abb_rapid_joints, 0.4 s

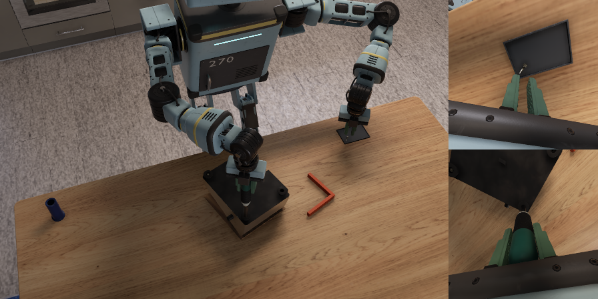R joints 113 15 -88 53 92 -95 69, 626 -139 1060, 1 0 -100, 50 86 1, 33. L joints 91 76 -105 116 -108 64 -167, 355 393 820, 0 0 -100, 53 85 0, 14. Torso joints 470. Base. Camera 1402 -428 2300, -59 17 -79, 31 95 -2
T_ROB_R: MoveAbsJ [112.9,14.6,-87.9,53.2,91.7,-95.3,68.9], vmax, fine, tool0;
T_ROB_R: g_MoveTo 32.6;
T_ROB_L: MoveAbsJ [91.1,75.6,-104.6,115.9,-108.5,64.4,-166.6], vmax, fine, tool0;
T_ROB_L: g_MoveTo 14.0;
Set_torso [469.9];
Set_base [0.0,0.0,0.0];

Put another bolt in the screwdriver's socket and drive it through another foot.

T_ROB_R: MoveAbsJ [112.5,14.7,-87.9,52.9,91.8,-95.0,68.7], vmax, fine, tool0;
T_ROB_R: g_MoveTo 0.0;
T_ROB_L: MoveAbsJ [91.1,75.6,-104.6,115.9,-108.4,64.4,-166.7], vmax, fine, tool0;
